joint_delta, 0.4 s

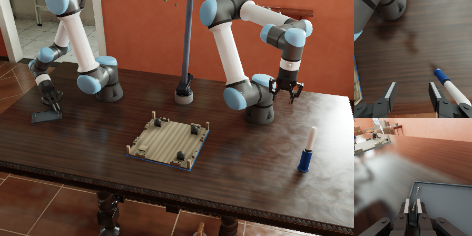R joints -97 14 137 95 61 28, 287 -625 31, 56 66 -50, 70 -70 -14, 10. L joints -46 -35 124 89 90 -51, 329 504 276, 0 0 -100, 9 100 0, 56. Camera 1724 401 1075, -80 -20 -56, -25 97 1

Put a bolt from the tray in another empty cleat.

R500504501506500501500
